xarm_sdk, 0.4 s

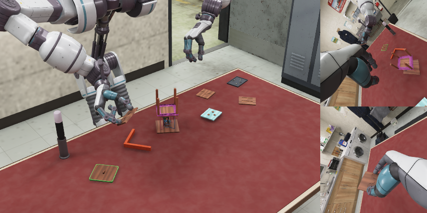R 733 -391 322, 92 31 -22, 21 -90 -39, 33, tips 22 21 153, 21 94 155, 8 55 78. L 604 118 368, 32 -12 -94, -2 99 -14, 28, tips 21 -34 153, 34 -82 154, 9 -82 154. Base. Camera 1909 -1137 1180, -67 53 -51, 63 78 -2
right.set_servo_cartesian([733.0, -390.5, 322.3, -119.4, -63.3, -44.7])
right.set_gripper_position(238)
right.move_thumb(21.8, 20.8, 153.3)
right.move_index(21.5, 93.6, 154.5)
right.move_middle(8.5, 55.3, 78.2)
left.set_servo_cartesian([604.0, 117.9, 367.5, -171.7, 18.5, -176.2])
left.set_gripper_position(197)
left.move_thumb(21.2, -33.9, 153.3)
left.move_index(33.8, -81.7, 154.5)
left.move_middle(8.6, -82.0, 154.3)
base.move(0.0, 0.0, 0.0)

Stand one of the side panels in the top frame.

right.set_servo_cartesian([734.2, -317.8, 350.8, -99.2, -71.2, -49.5])
right.set_gripper_position(128)
right.move_thumb(22.2, 32.5, 151.7)
right.move_index(22.9, 81.9, 153.1)
right.move_middle(8.4, 55.1, 78.9)
left.set_servo_cartesian([620.3, 84.7, 401.4, -169.2, 16.1, -180.1])
left.set_gripper_position(201)
left.move_thumb(21.3, -33.4, 153.4)
left.move_index(33.9, -82.0, 154.6)
left.move_middle(8.6, -82.2, 154.4)
base.move(0.0, 0.2, 0.0)
